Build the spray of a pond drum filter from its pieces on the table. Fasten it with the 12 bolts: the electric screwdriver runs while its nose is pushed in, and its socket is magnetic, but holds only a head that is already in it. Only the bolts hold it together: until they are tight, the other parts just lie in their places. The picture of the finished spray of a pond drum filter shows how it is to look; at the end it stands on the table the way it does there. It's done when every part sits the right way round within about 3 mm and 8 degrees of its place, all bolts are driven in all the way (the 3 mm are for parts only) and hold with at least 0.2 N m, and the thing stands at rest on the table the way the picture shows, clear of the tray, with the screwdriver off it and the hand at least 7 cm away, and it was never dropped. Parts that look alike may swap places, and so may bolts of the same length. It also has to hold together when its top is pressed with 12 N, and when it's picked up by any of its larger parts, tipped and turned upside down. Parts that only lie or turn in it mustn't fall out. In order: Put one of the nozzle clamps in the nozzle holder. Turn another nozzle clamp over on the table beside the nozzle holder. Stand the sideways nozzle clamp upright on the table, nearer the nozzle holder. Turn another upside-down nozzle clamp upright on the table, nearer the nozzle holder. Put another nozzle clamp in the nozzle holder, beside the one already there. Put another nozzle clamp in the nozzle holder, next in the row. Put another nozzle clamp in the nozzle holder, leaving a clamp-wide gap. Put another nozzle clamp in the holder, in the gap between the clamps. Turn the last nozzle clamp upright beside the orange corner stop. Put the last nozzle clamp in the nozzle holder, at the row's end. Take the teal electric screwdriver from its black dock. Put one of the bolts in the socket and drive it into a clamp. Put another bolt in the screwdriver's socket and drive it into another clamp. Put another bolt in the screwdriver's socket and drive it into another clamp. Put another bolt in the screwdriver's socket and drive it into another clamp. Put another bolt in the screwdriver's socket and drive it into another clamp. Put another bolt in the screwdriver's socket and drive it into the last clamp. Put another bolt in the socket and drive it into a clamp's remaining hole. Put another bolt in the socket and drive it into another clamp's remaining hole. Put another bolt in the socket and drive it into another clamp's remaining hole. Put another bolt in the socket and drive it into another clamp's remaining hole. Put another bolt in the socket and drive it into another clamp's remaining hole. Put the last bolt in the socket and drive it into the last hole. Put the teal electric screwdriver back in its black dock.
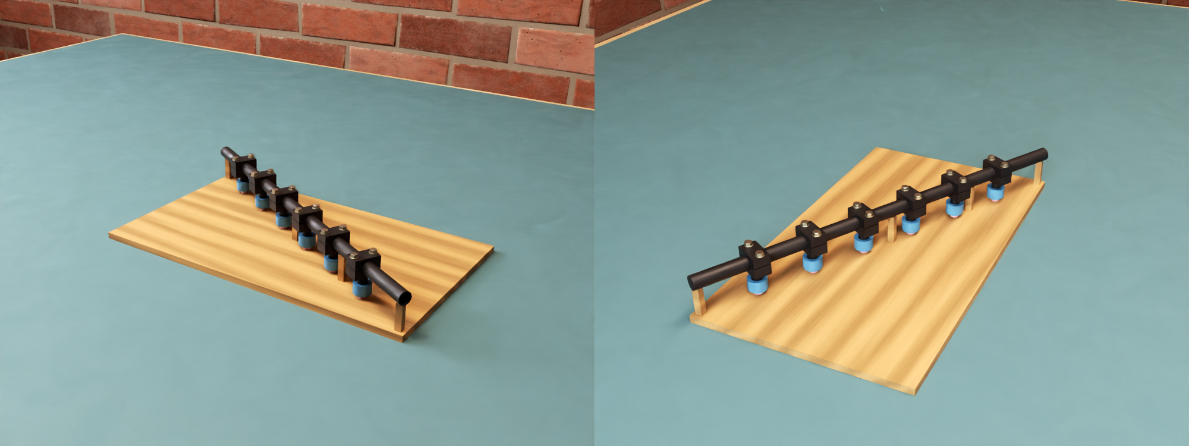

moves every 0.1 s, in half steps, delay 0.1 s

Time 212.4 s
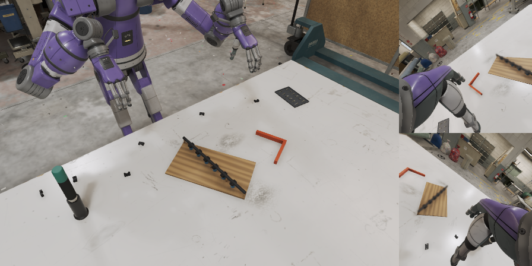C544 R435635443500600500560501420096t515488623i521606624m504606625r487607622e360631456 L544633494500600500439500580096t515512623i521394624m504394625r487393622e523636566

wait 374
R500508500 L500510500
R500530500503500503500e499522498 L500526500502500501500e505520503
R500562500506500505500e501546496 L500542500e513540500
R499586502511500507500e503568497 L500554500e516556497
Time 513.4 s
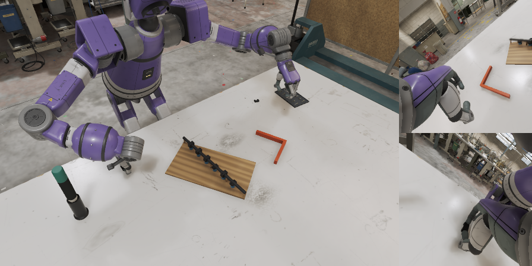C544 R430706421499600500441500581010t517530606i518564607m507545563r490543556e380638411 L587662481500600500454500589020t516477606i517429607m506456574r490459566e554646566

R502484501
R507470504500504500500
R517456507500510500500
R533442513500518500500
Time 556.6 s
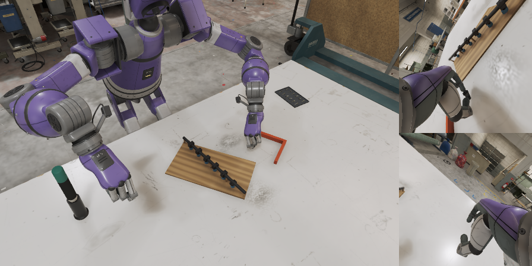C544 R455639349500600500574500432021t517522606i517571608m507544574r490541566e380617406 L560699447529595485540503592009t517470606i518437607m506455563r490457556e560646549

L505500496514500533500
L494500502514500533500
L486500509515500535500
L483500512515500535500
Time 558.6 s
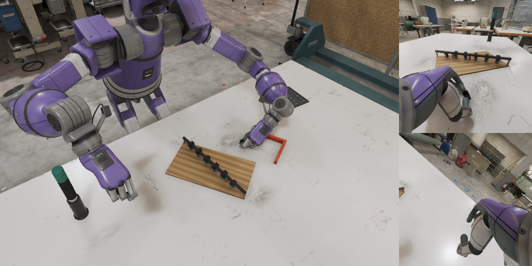C544 R454639349500600500574500432021t517522606i517571608m507544574r490541566e380616406 L547704454449583522539500592008t517469606i518437607m506455563r490457556e559651532

hold
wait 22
L502504499t499497499i500504499
L502504499501500502500m500500501r500500501
L504504499501500504500
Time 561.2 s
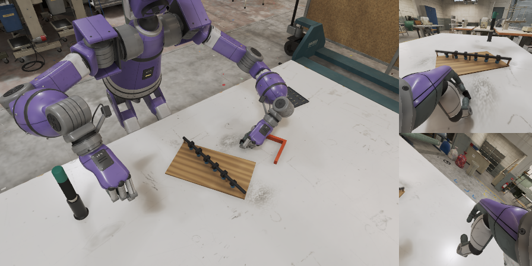C544 R454639349500600500574500432021t517522606i517571608m507544574r490541566e380616406 L547704454448583522539500592008t517469606i518437607m506455563r490457556e559651532

L504506499501500504500i501503499m500501502r500500502
L506506498501500504500
L504506499501500504500t499498499r500501501
L504506499503500503500m500500501
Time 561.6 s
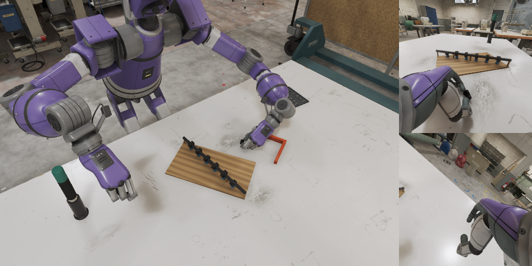C544 R454639349500600500574500432021t517522606i517571608m507544574r490541566e380616406 L548704454446581522539501592008t517469606i518437607m506456565r490457557e558651530

L504506499503500503500
L504506501501500504500r500500501
L504506501501500504500
L502506501503500503500
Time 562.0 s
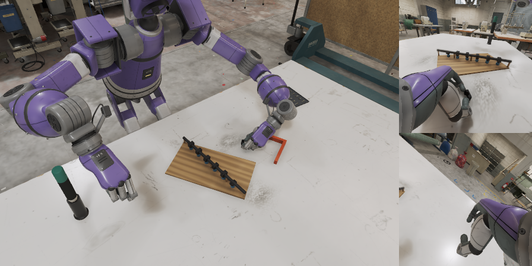C544 R454639349500600500574500432021t517522606i517571608m507544574r490541566e380616406 L549704453443579523539501592008t516469606i519437607m506456565r490458558e558652528

Lm500500501
L500502500501500502500
hold
hold
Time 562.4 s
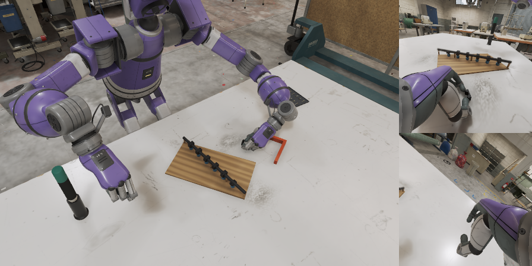C544 R454639349500600500574500432021t517522606i517571608m507544574r490541566e380616406 L549705453442578524539501592008t516469606i518437607m506456566r490458559e558652527

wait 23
Lt500498499i500502500
Lt500499500i500501500
Lt500501500i500499500
Lt500502500i500498500
L500502500t500503500i500497500
Lt500503500i500497500
